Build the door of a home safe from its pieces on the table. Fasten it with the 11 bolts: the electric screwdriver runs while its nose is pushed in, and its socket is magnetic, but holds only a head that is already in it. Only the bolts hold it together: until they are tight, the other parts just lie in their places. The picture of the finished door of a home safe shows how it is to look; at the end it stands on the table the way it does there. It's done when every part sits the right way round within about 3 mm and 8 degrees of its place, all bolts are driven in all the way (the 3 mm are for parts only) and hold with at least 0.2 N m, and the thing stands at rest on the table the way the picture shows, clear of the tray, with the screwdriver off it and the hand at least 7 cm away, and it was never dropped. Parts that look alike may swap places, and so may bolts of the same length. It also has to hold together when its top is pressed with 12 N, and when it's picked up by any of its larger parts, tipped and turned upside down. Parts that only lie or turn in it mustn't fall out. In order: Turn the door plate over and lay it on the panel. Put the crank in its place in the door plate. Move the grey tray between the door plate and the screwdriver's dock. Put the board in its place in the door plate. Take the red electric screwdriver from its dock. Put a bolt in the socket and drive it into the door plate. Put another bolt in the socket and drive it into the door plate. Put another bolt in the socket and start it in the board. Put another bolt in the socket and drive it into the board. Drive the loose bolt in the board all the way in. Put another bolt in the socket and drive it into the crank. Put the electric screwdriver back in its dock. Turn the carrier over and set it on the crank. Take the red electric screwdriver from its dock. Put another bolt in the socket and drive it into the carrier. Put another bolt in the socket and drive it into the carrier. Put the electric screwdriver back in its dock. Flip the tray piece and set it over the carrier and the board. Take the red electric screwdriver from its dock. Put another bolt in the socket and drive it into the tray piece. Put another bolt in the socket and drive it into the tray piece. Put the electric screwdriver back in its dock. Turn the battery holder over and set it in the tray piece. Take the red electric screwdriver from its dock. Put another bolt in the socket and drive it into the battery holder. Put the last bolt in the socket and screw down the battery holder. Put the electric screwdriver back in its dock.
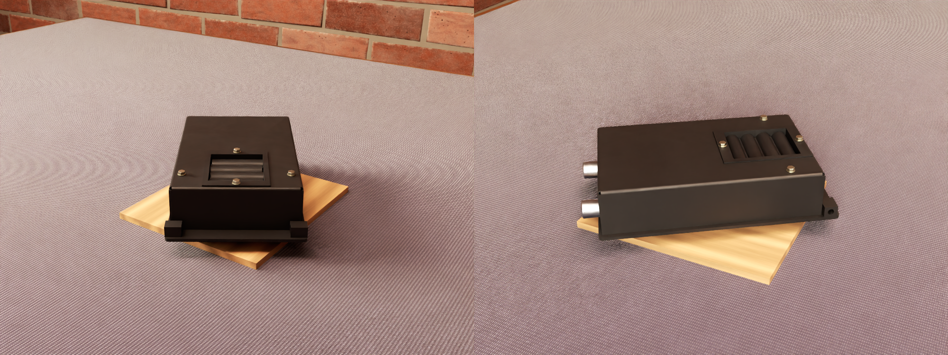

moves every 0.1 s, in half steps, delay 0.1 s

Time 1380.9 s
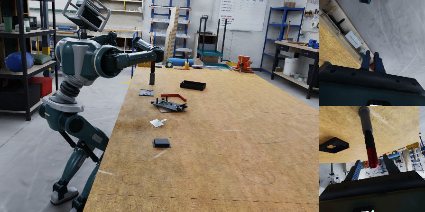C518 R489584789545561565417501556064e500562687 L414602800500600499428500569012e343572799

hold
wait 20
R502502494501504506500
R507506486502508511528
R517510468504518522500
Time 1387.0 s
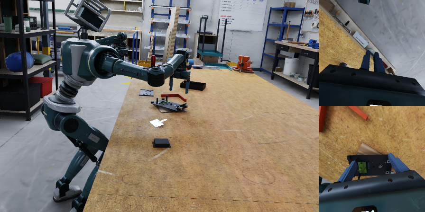C518 R536613664499600500589501454092e501579602 L434602794500600499440500580012e363572805

B500500477
B500500461
B500501453
B500501458
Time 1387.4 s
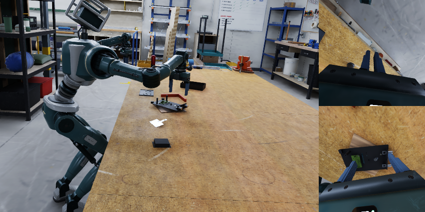C518 R534613651499600500584501446092e495579594 L444602790500600499447500585012e372572806

B501500473
B501500487
B500500483
B500501467
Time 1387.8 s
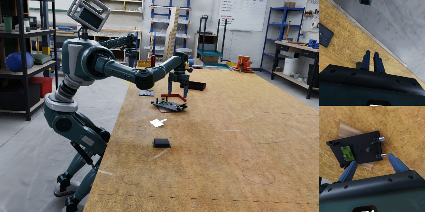C518 R532613640499600501580501440092e487579584 L453602785500600499453500589012e385572807

B500501454
B500500453
B500500464
B500500482
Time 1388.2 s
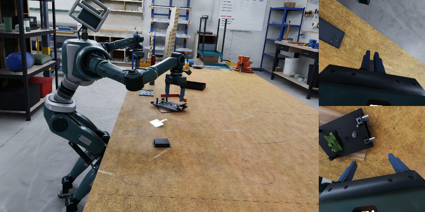C518 R526613622499600501572501430092e476579573 L466602776500600499465500594012e400572807

B500501487
B500501475
B500500459
B500500453
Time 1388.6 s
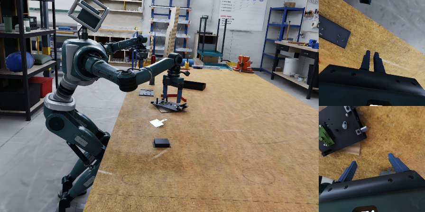C518 R522613613499600500567501426092e469579568 L473602771500600499472501596012e409572806

B500501458
B500501473
B501500486
B501500482
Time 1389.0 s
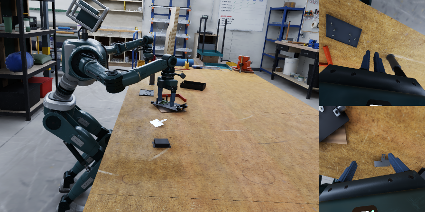C518 R515613599499600501558501419092e455579559 L483602761500600500482500598012e425572802

B500500467
B500501454
B500501453
B500500463
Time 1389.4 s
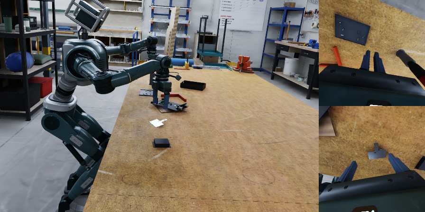C518 R505613584499600501548501412092e441579552 L493602749499600500494500600012e440572797

B500500481
hold
hold
hold
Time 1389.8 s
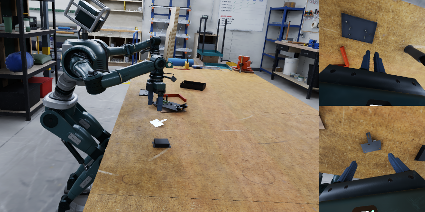C518 R501613580499600501545501411092e436579550 L495602746499600500498500600012e444572795

hold
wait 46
R500502500
R500512500
R501524498
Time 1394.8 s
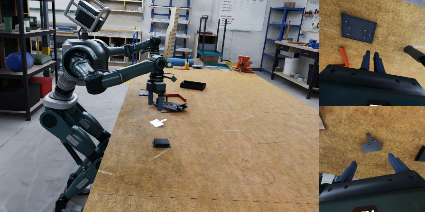C518 R502613580499600501545501411092e436579550 L495602746500600500498500600012e444572795

R501542498
R501558498
R501562498
R501554498499502497500
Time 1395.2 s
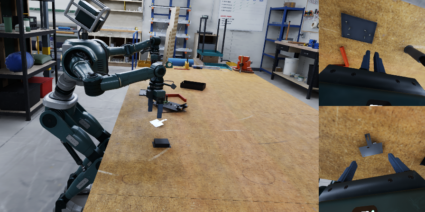C518 R502624580499600501545501411092e435581550 L495602746500600500498500600012e444572795

R500536500
R500518500
R502506501
R500502500
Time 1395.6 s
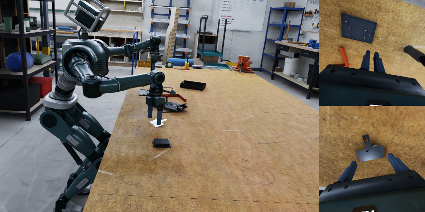C518 R502630580500600501544500410092e434583549 L495602746500600500498500600012e444572795

hold
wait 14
R499504502502500501500
R499508502
R500510500
